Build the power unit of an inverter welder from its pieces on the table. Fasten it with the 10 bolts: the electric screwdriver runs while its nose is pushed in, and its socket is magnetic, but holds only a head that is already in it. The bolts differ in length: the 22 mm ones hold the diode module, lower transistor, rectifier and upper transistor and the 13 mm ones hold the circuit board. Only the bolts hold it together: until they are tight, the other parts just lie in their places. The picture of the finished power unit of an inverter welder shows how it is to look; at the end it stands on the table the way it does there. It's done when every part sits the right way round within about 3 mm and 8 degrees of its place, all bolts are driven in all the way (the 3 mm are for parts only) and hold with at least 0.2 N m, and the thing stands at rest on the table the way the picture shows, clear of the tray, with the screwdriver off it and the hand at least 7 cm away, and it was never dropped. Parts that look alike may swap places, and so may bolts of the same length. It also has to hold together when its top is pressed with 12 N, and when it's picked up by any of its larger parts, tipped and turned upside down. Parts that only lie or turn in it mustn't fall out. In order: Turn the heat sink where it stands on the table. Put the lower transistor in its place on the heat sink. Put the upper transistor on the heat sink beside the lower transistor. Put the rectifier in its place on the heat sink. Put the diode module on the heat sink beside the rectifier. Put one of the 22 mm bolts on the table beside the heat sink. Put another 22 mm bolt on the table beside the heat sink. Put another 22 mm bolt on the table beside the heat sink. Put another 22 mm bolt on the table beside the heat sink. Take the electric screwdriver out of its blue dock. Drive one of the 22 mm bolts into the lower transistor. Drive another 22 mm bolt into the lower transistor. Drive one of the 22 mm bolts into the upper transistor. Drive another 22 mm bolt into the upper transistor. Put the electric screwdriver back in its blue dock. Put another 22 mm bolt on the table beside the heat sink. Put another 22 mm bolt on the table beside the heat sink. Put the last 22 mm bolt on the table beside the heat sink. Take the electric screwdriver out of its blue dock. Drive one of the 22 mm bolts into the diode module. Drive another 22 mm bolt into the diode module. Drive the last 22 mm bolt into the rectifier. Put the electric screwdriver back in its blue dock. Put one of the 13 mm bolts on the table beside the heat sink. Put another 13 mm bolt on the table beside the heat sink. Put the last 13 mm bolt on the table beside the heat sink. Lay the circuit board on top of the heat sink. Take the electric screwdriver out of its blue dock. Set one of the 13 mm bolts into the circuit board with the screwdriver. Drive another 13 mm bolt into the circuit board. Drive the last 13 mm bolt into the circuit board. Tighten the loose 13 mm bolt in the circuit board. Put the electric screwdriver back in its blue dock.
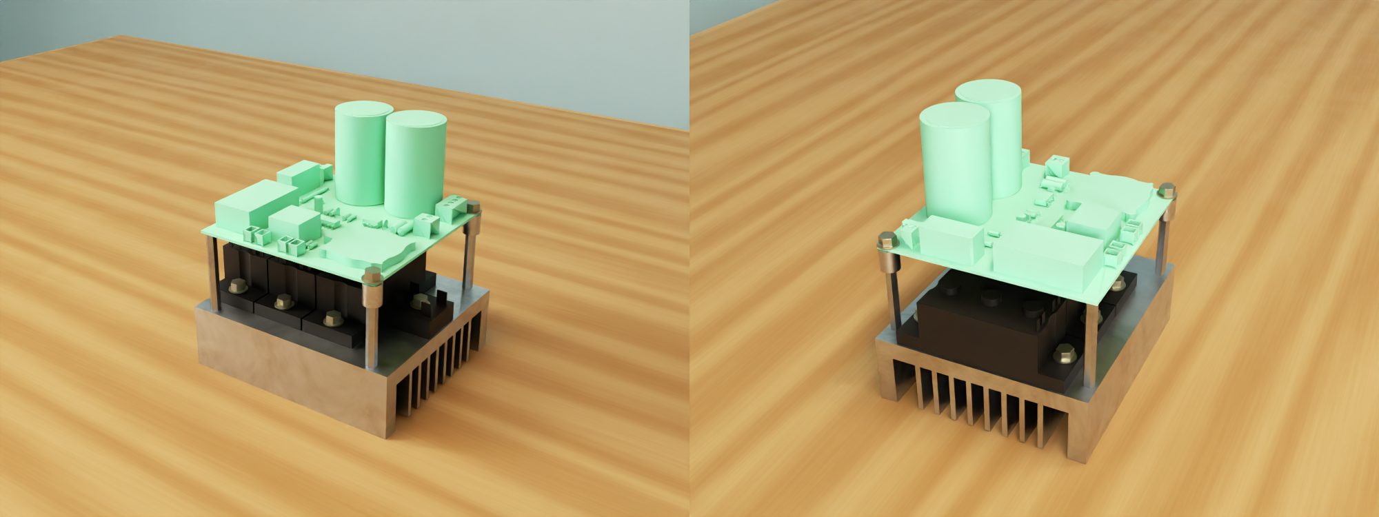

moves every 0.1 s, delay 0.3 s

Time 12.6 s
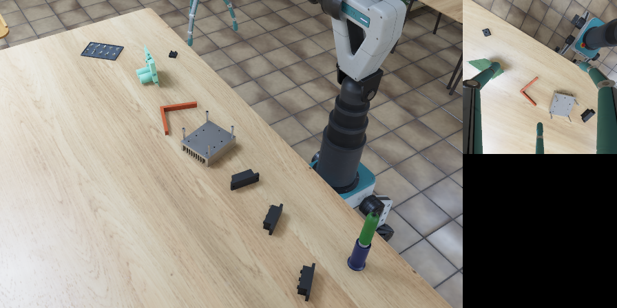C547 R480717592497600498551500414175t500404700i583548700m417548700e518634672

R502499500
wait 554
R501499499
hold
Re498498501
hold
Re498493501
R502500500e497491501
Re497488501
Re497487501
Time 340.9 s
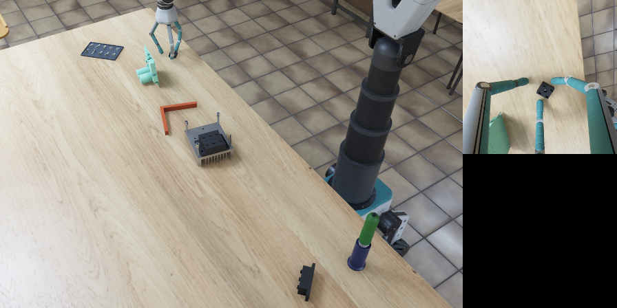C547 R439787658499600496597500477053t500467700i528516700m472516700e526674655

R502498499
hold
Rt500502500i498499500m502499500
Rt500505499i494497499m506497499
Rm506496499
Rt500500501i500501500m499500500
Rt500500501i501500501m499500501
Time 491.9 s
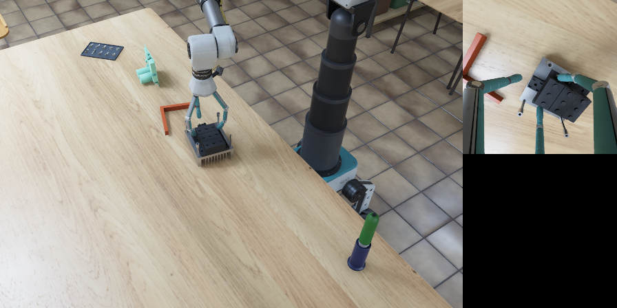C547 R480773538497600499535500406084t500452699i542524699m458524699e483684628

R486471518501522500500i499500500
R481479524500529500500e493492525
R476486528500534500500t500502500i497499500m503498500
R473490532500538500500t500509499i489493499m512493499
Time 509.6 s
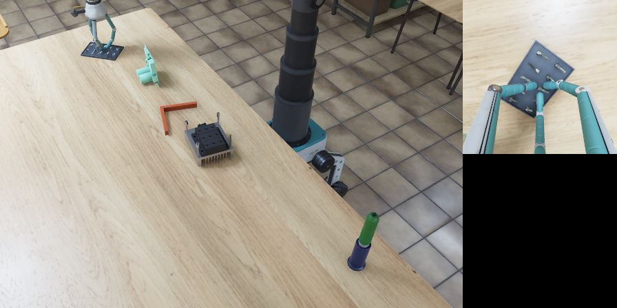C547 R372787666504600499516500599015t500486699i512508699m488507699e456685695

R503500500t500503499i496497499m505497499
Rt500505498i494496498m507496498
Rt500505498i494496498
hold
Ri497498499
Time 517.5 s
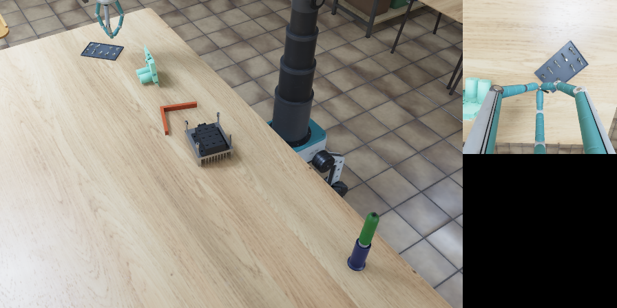C547 R389762651500600499490501600006t500489699i508504698m492504698e459680715

R549486458500479502500
R550490457500479502500e499505489
R551494456501479502500
R551496456501478502500
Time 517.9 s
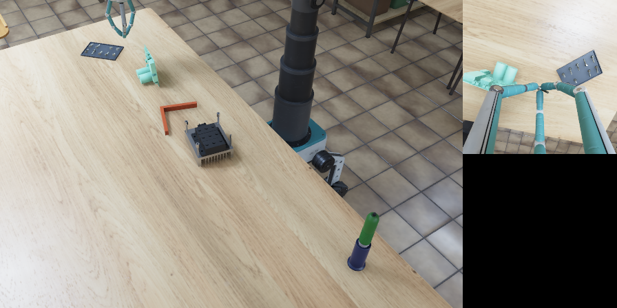C547 R404754638498600499469500595006t500489699i508504698m492504698e459680716

R551498457501478502500
R550498457500478502500i498498499
R551499457500478502500e498511474
R551499457501479503500
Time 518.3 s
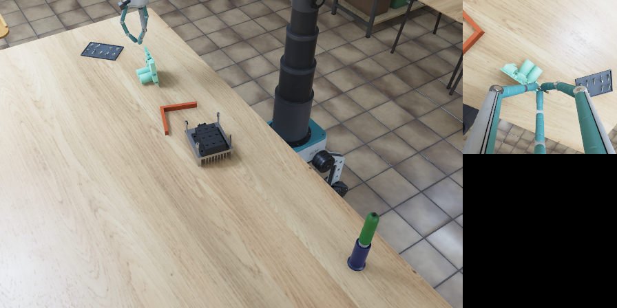C547 R420752623495600499446498584006t500489699i508504698m492504698e459683711

R551499456501479503500
R551500455501479503500
R550501455501478503500e502509461
R551502455502478503500
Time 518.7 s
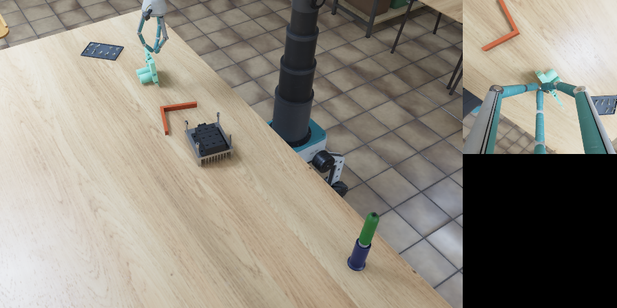C547 R436752609493600499427495568006t500489699i508504698m492504698e459687702

R550503456502478504500
R551505457502479503500
R551505457502479503500e507507455
R551505456502479503500t500504498
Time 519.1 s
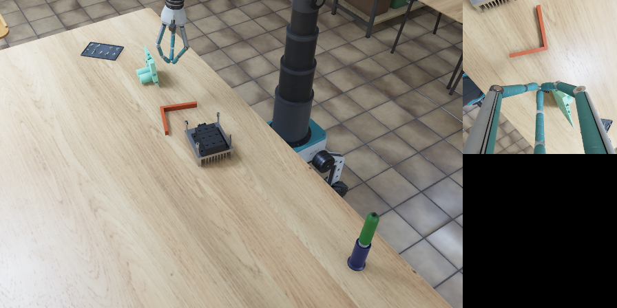C547 R453752594489599498412492547006t500489699i508504698m492504698e459691688

R551505456502479504500
R551505456502479504500m501498500e513502450
R551504457502479504500t500503499
R551504458502478504500
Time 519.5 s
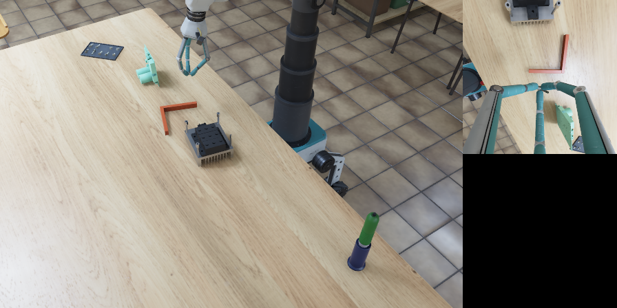C547 R469754579486599498404487524006t500490699i508505698m492504698e461694672

R551505458502478504500m502498499
R550506459502479504500e520496451
R547509460502481503500
R542516464502483503500
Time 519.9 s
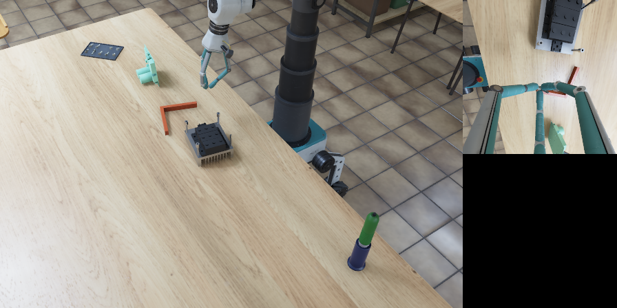C547 R485756565482598497402482499006t500490698i508505698m492504699e467694654

R533524471502486502500
R525530479501489502500
R516533487501493501500e515505488
R509531493
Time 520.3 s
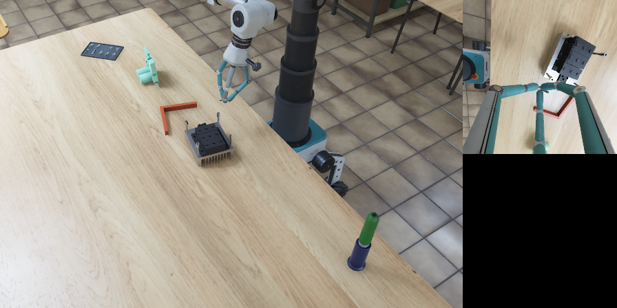C547 R500760551479598496405479477006t500490698i508505698m492504698e474694638

R505525498
R503518500
R502509500
hold
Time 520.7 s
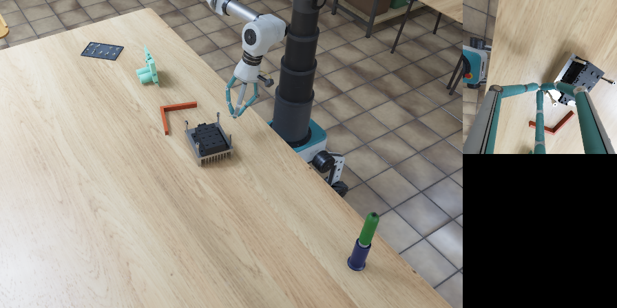C547 R506770545478597495408478467006t500490698i508505698m492504698e480695632

hold
hold
hold
hold
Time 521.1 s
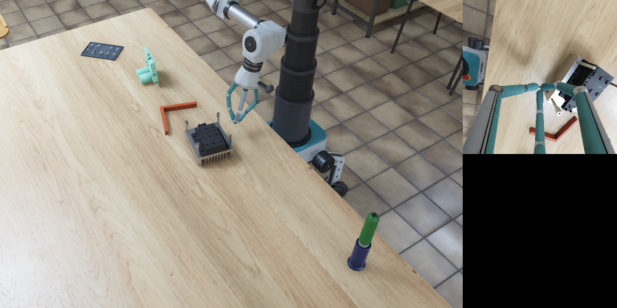C547 R507775545478597495408478467006t500490698i508505698m492504698e481697633

hold
hold
Rm502499499
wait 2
Rm502498499
hold
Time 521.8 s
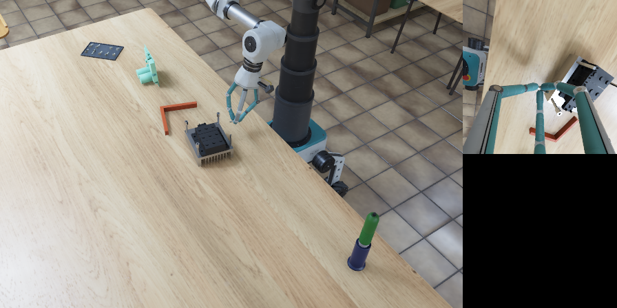C547 R507775545478597495408478467006t500490698i508505698m492505698e481697633

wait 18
Ri497498499
Rm502497499
hold
Ri498498499
Rm502498499
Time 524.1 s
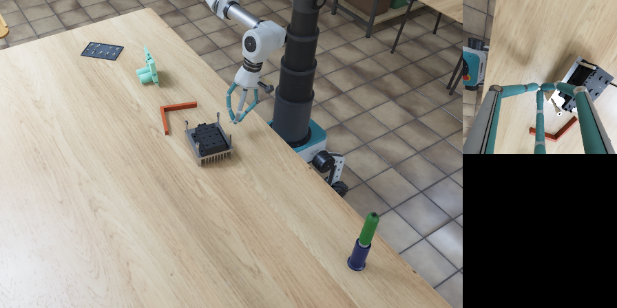C547 R507775545478597495408478467006t500490698i508505698m492505698e481697633

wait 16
Ri498497499
hold
hold
hold
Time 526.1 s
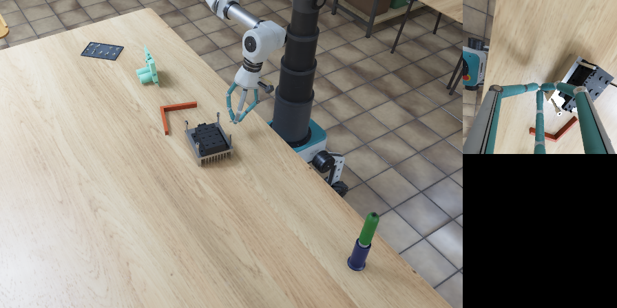C547 R507775545478597495408478467006t500490698i508505698m492504698e481697633

Ri498498499m503499499
hold
hold
Rm502498499
hold
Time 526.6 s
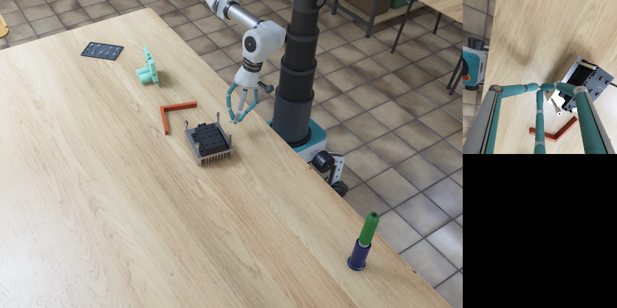C547 R507775545478597495408478467006t500490698i508505698m492505698e481697633

hold
hold
hold
R501500500
